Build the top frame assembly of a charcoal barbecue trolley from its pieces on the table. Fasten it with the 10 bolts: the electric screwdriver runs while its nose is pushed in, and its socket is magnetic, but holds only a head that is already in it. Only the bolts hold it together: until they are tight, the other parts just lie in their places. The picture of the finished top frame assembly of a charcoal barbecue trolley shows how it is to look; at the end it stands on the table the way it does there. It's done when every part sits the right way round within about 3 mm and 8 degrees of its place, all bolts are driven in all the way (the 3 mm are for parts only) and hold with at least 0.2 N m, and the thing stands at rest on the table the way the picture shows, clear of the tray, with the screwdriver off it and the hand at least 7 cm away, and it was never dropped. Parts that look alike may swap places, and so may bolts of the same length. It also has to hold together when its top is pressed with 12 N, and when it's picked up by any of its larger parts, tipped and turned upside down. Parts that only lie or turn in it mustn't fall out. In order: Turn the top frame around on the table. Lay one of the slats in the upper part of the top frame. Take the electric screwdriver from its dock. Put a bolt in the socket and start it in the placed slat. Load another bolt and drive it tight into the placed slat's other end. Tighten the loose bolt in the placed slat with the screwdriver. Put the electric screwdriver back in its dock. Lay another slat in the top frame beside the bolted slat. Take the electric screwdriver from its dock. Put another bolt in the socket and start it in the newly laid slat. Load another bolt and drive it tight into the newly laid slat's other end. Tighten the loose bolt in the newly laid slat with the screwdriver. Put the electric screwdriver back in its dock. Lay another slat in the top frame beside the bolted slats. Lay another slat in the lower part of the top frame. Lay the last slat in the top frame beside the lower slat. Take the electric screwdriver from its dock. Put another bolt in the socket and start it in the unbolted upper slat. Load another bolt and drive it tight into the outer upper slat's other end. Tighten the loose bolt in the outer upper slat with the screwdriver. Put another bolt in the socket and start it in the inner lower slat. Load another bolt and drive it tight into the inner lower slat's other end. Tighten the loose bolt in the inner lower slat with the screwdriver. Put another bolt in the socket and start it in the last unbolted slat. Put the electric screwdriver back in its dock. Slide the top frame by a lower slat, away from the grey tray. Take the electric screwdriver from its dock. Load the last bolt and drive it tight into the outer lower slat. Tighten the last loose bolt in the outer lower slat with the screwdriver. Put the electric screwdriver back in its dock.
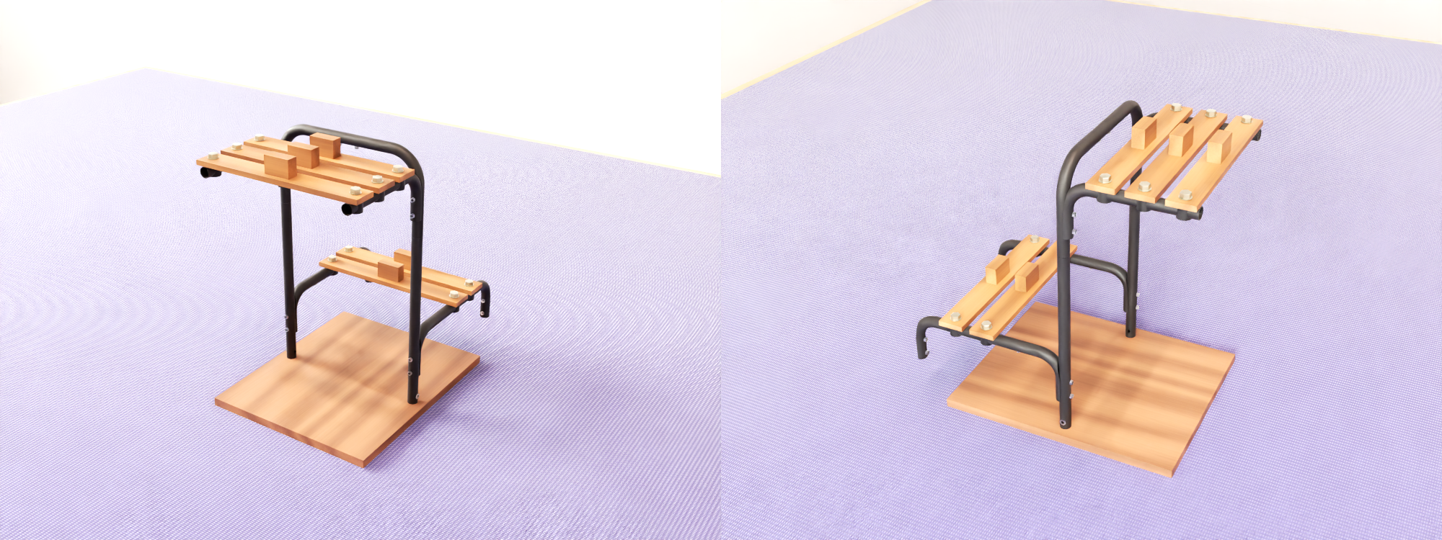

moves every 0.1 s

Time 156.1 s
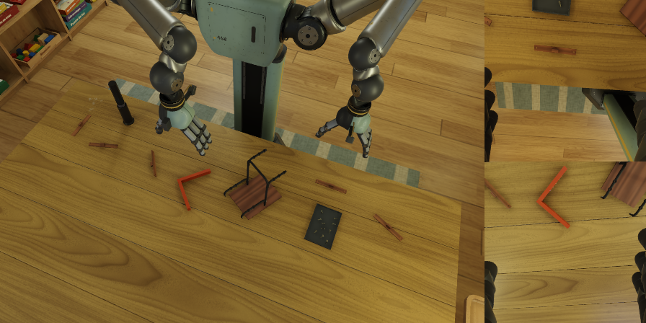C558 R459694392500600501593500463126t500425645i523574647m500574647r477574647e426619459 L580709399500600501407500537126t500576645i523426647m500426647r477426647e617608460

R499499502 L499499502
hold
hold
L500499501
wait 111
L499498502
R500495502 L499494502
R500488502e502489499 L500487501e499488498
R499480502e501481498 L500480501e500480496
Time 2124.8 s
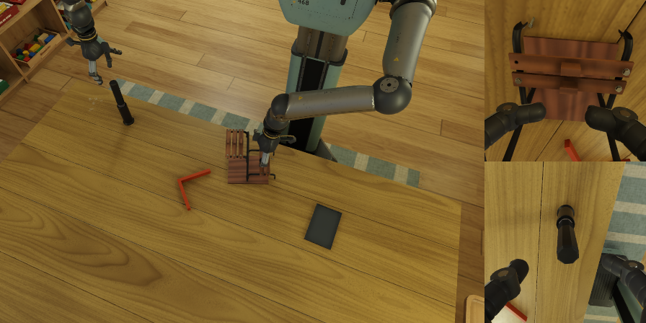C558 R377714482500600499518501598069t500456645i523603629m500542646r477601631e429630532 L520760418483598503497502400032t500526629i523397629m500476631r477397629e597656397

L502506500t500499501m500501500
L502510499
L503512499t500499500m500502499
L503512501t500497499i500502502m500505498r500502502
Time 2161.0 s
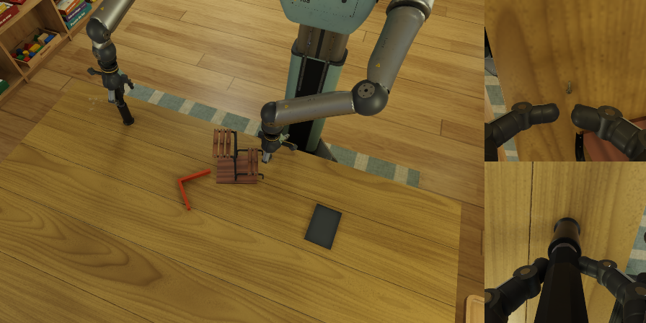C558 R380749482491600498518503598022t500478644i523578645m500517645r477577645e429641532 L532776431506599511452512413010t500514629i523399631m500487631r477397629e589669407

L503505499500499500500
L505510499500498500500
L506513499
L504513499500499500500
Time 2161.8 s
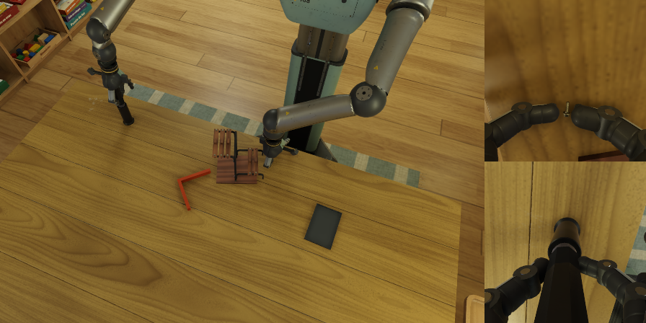C558 R380749482491600498518503598022t500478644i523578645m500517645r477577645e429641532 L533783431506599511454513412010t500514629i523399631m500487631r477397629e590673409

hold
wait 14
L501500500
L501502500
L501503500
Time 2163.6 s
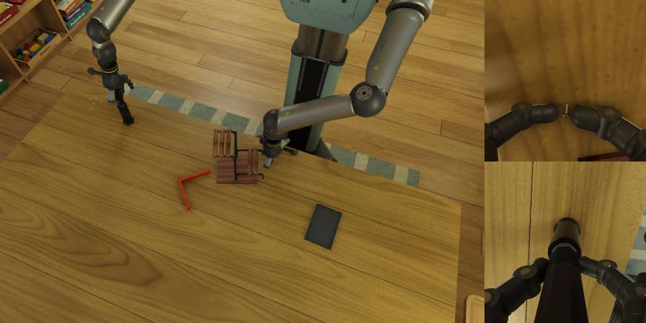C558 R380749482491600498518503598022t500478644i523578645m500517645r477577645e429641532 L533784430506599511454513412009t500514629i523399631m500487631r477397629e590673409

L501502500
L501503501t500501501
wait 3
Lt500503503
hold
hold
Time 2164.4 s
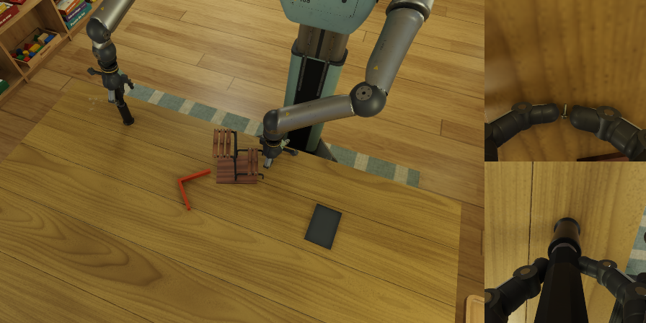C558 R380749482491600498518503598022t500478644i523578645m500517645r477577645e429641532 L533784430505599511454512412008t500513627i523399631m500487631r477397629e590673409

Lt500503504e502505503
Lt500504504
hold
Lt500504504
Lt500502503i500498498m500502500
L501503501t500501501i500499499m500502499
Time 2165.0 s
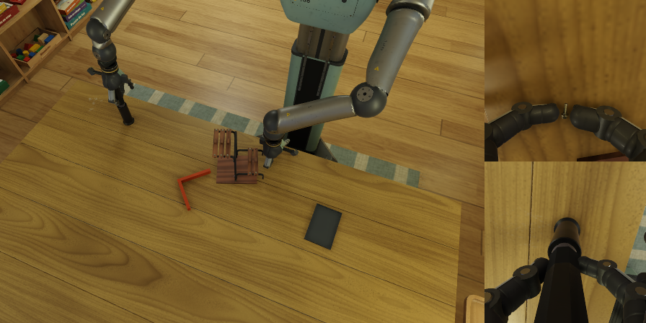C558 R380749482491600498518503598022t500478644i523578645m500517645r477577645e429641532 L533784430505599511454512412008t500513628i523399631m500487631r477397629e590674409

L501504501t500499500i500501501m500505498r500503503
Lt500498499i500504503m500505497r500506505
L501504502i500506505r500507506
L501505503i500506505m500503499r500506505
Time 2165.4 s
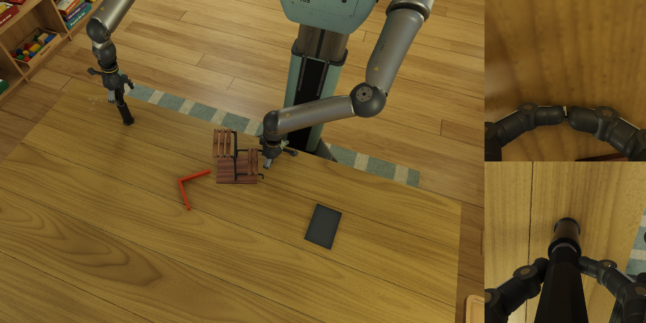C558 R380749482491600498518503598022t500478644i523578645m500517645r477577645e429641532 L533784430505599511454512412001t500511626i523403634m500492628r477402633e590674410

L502505503t500499501i500506505r500506505
L502505503t500499502r500506504
Lm500502500
Lt500499502r500503502
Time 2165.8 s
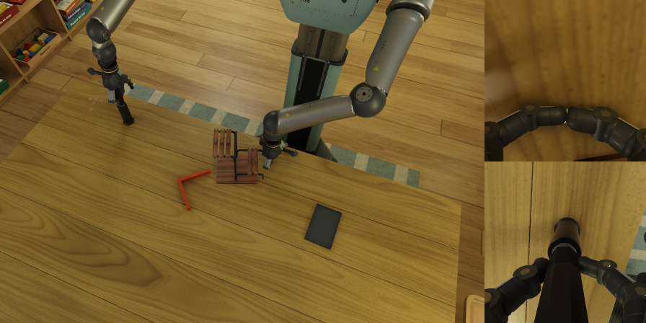C558 R380749482491600498518503598022t500478644i523578645m500517645r477577645e429641532 L533785430505599510454511412000t500510625i523410640m500494628r477409639e590674410

Lt500499502r500505503
Lm500502499
Li500499499
Lt500499502r500503502
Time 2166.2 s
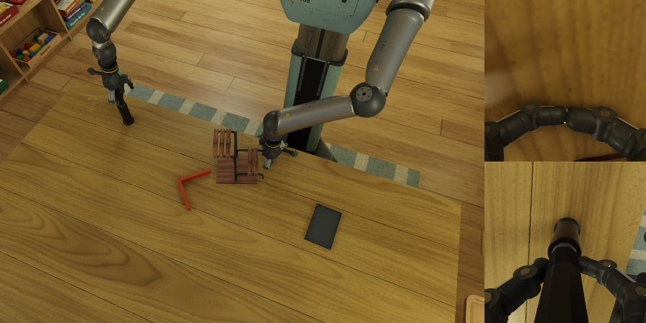C558 R380749482491600498518503598022t500478644i523578645m500517645r477577645e429641532 L533785430505599510454511412000t500510625i523411640m500494629r477413641e590674410

Lr500503502
hold
Lr500501500
hold
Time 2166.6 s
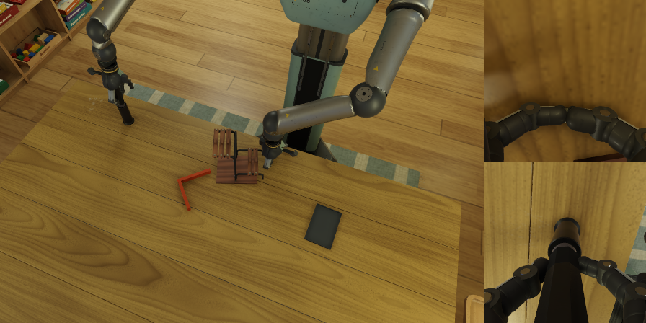C558 R380749482491600498518503598022t500478644i523578645m500517645r477577645e429641532 L533785430505599511454512412000t500510626i523413641m500494628r477414641e590674410

Lr500502501
Lr500504502
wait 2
Lr500504502
hold
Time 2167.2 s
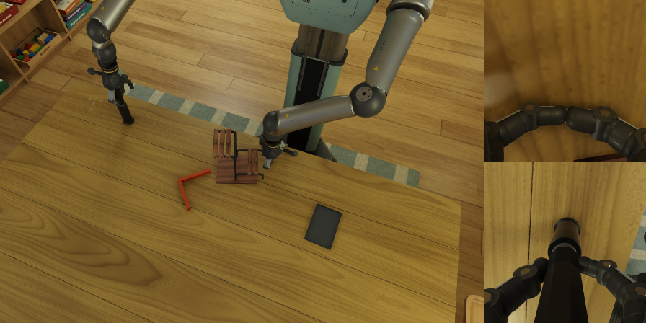C558 R380749482491600498518503598022t500478644i523578645m500517645r477577645e429641532 L533785430505599511454512412000t500510626i523413641m500494628r477415642e590674410

Lr500504502
hold
Lr500504502
hold
L503502504500499500500r500504502
L503499504499497500500
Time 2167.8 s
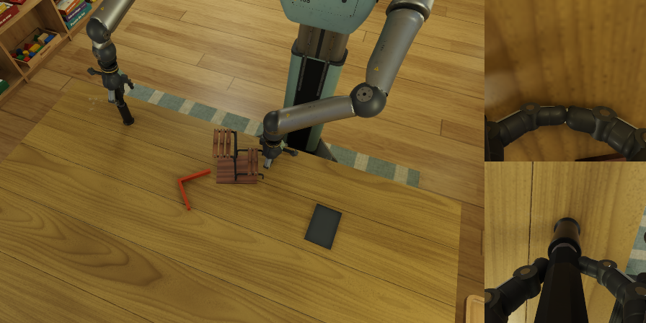C558 R380749482491600498518503598022t500478644i523578645m500517645r477577645e429641532 L533784430505599511455512412000t500510627i523414642m500494628r477417643e590674410

L504494502498495500500t500498501m500503499
L504488500497493501500
L507483498496492501500
L511482497496492501500t500497499m500504498
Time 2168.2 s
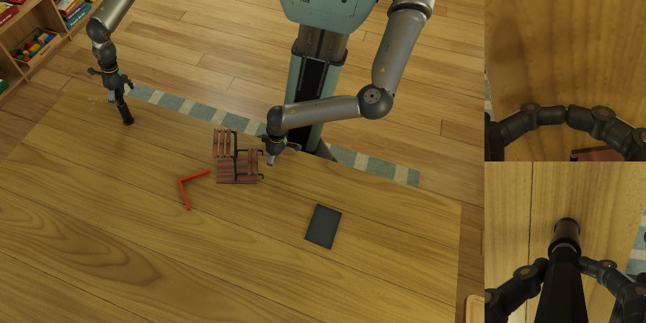C558 R380749482491600498518503598022t500478644i523578645m500517645r477577645e429641532 L535779430503600506464507407000t500509628i523414642m500494629r477419644e594673407

L514482495497492501500
L516483494497491501500m500504498
L515483494497492501500
L514484495497493501500
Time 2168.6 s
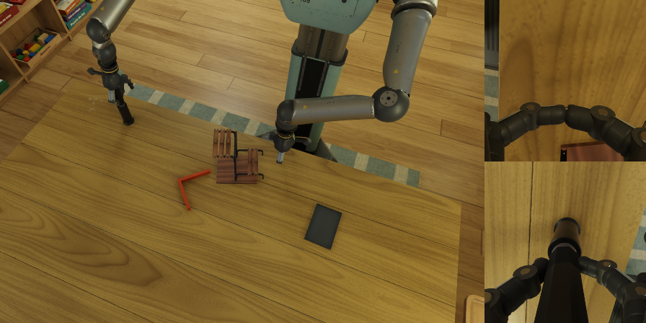C558 R380749482491600498518503598022t500478644i523578645m500517645r477577645e429641532 L542772427501600502476502403000t500508628i523414642m500494629r477420644e602671402

L510488496498494501500
L507493498499496501500
L504496499m500504498
hold
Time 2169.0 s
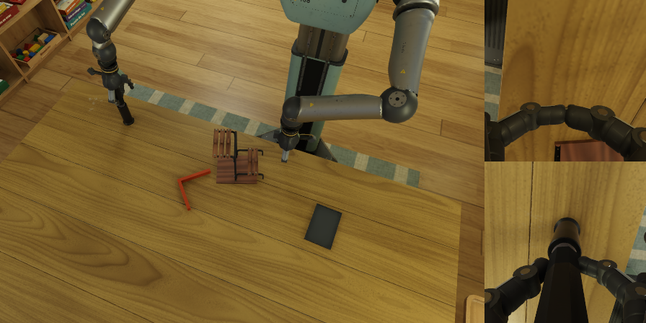C558 R380749482491600498518503598022t500478644i523578645m500517645r477577645e429641532 L544769426499600501481500402000t500508628i523414642m500494629r477420644e607669401

hold
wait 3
Lt500497498
hold
hold
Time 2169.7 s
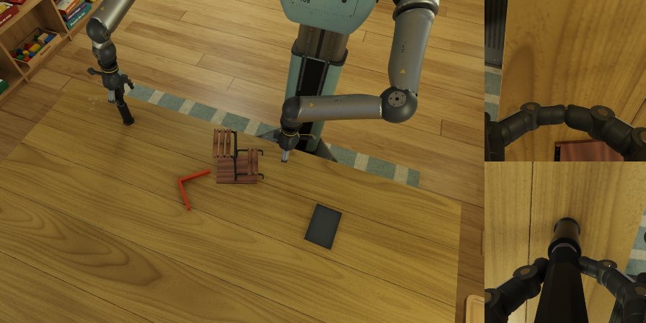C558 R380749482491600498518503598022t500478644i523578645m500517645r477577645e429641532 L544769426500600501480501402000t500508628i523414642m500494629r477420644e607669401

hold
Lm500504499
hold
hold
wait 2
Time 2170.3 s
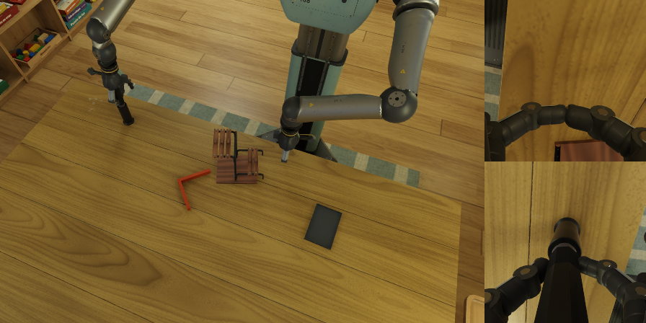C558 R380749482491600498518503598022t500478644i523578645m500517645r477577645e429641532 L544769426500600501480501402000t500508628i523414642m500495630r477420644e607669401

hold
Lm500503499
hold
Lm500502499
Li500495497r500499499
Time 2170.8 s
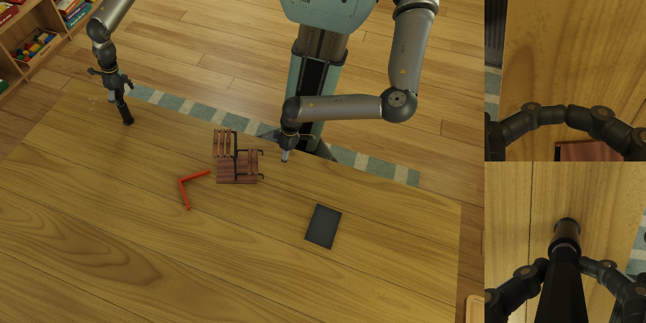C558 R380749482491600498518503598022t500478644i523578645m500517645r477577645e429641532 L544769426500600501480501402000t500508628i523414642m500495630r477420644e607669401

Lr500498499
Lr500497499
Li500497498r500498499
hold
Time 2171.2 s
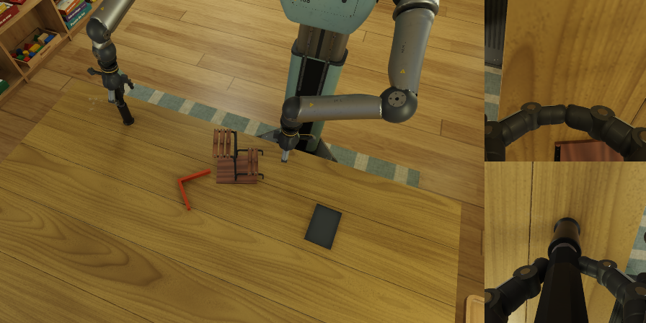C558 R380749482491600498518503598022t500478644i523578645m500517645r477577645e429641532 L544769426500600501480501402000t500508628i523409639m500494630r477417643e607669401

hold
Li500499499
hold
Lr500499500
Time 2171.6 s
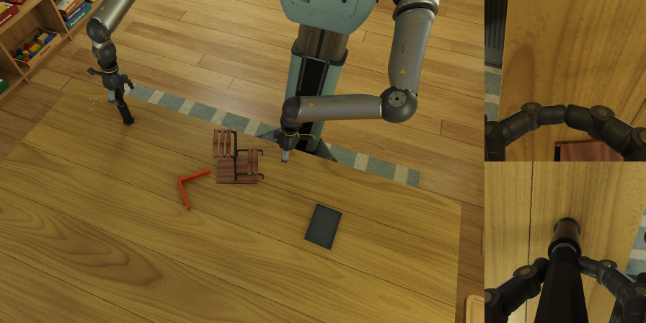C558 R380749482491600498518503598022t500478644i523578645m500517645r477577645e429641532 L544769426500600501480501402000t500508628i523411640m500495630r477417643e607669401

hold
hold
hold
hold
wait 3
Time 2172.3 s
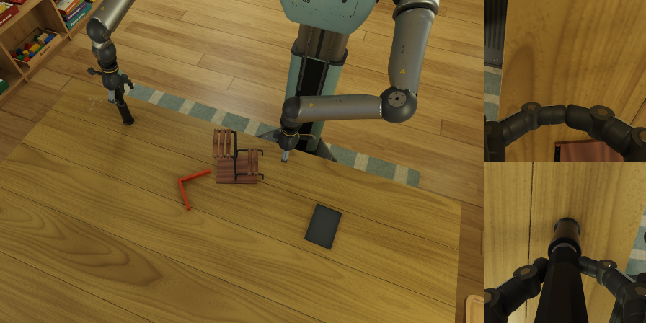C558 R380749482491600498518503598022t500478644i523578645m500517645r477577645e429641532 L544769426500600501480501402000t500508628i523412641m500495630r477416643e607669401

Lt500497498
hold
hold
Lm500503500
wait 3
Lm500502499
hold
hold
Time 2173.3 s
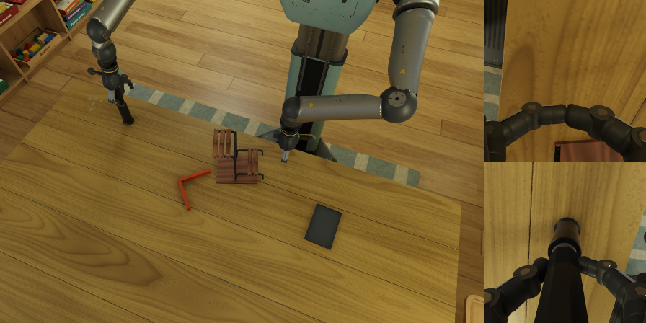C558 R380749482491600498518503598022t500478644i523578645m500517645r477577645e429641532 L544769426500600501480501402000t500508628i523412641m500495630r477416643e607669401

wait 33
R501503502 L501499500
R502501502 L501499500500500501500
R502497502 L501497499500500503500
R502491502 L502495498501500504500
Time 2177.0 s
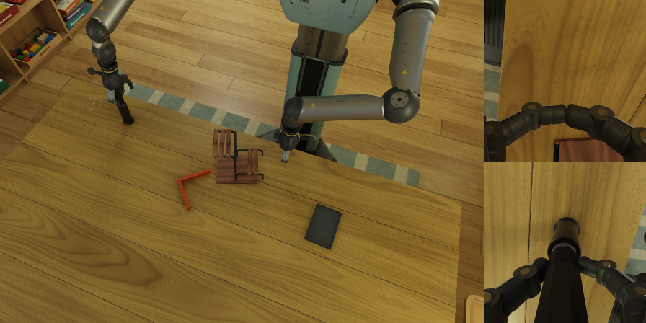C558 R380749482492600498518503598022t500478644i523578645m500517645r477577645e429641532 L544768426498600501480500402000t500508628i523412640m500495630r477416643e608669400

R502481501m500472486 L503494498501500506500
R502470500 L503494498502500508500
R502462499 L503493497502500509500
R503458499 L503492496502500509500
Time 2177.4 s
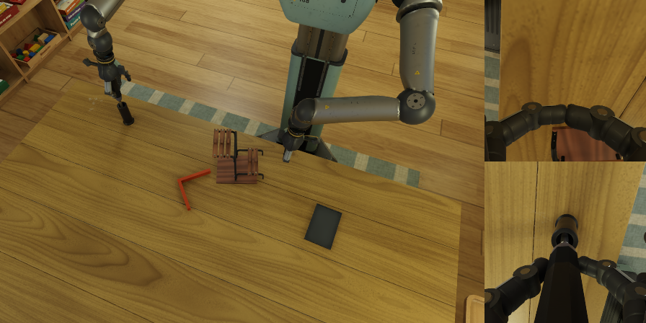C558 R381736482491600498518503598022t500478644i523578645m500517645r477577645e430637536 L544765424486599503480500402000t500508628i523412640m500495630r477416643e618668398

R504457497 L502492496502500509500
R508459496 L502493496502500509500
R515465494 L502493496502500509500
R524472491 L502493496502500509500t500496497m500503499
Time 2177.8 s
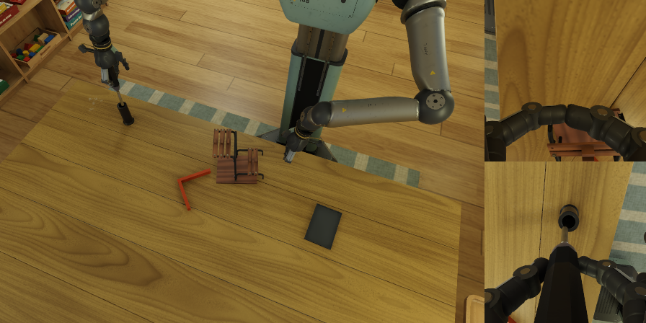C558 R385720479491600498518503598022t500478644i523578645m500517645r477577645e430633540 L544762422473596506480501402000t500508628i523412640m500495630r477416643e629667398

R529479488 L502493496502500509500
R529485487 L502495497501500508500
R529489487 L502496497501500506500
R528491488500500499500e499495495 L501495498501500505500
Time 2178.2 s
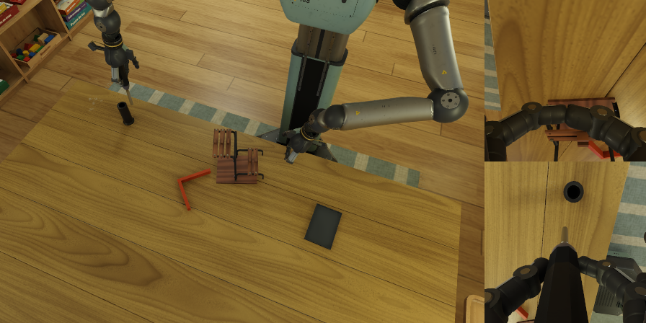C558 R397715474491600499518503598022t500478644i523578645m500517645r477577645e430632541 L544760421464593508480501402000t500508628i523411640m500495630r477416643e638667399

R527492488 L501495498501500506500
R527492489e498491493 L502496498501500506500
R527492490e498490492 L504497498501500505500e512501500
R532489486 L503495497501500506500
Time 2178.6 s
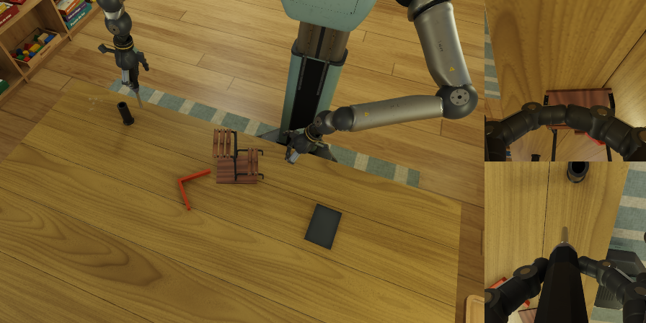C558 R407714469492600499518503598022t500478644i523578645m500517645r477577645e430629539 L545759420457590509480501402000t500508628i523411640m500495630r477416643e644665400

R543483481500500499500e498484486 L503495497502500508500
R551478477e497476480 L502490495502500509500e520499504
R549483479 L504493496502500509500
R548482481 L503494497502500509500
